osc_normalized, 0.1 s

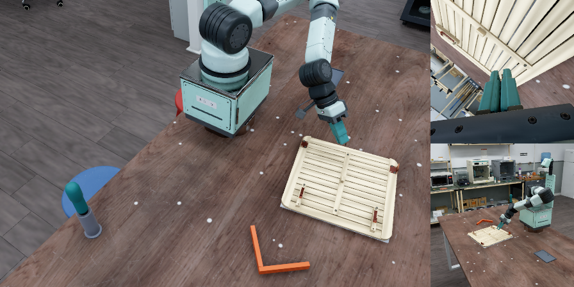R 401 18 105, 62 -14 -78, -59 57 -57, 6. Camera 485 -836 903, -37 57 -73, 84 54 0

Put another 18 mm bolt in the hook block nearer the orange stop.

[-0.009, -0.134, -0.004, 0.091, -0.009, -0.111, 0.92]
